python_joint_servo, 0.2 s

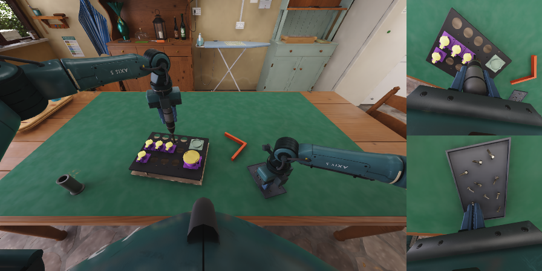R joints 67 59 -93 116 -109 77 40, 361 -251 16, -5 -2 -100, 32 -95 0, 2. L joints 100 26 -100 76 -80 87 -116, 546 136 206, 1 0 -100, 26 -97 0, 35. Torso joints 364. Base. Head 0 44. Camera 112 0 536, 72 0 -70, 0 -100 0
right.servo_j([1.166, 1.033, -1.625, 2.018, -1.904, 1.346, 0.701])
right.gripper.move(0.002)
left.servo_j([1.748, 0.459, -1.746, 1.330, -1.395, 1.515, -2.030])
left.gripper.move(0.035)
torso.move(0.364)
base.move(0.000, 0.000, 0.000)
head.move(0.001, 0.769)

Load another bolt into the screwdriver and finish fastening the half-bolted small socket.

right.gripper.move(0.000)
left.servo_j([1.743, 0.459, -1.747, 1.336, -1.399, 1.509, -2.024])
left.gripper.move(0.025)
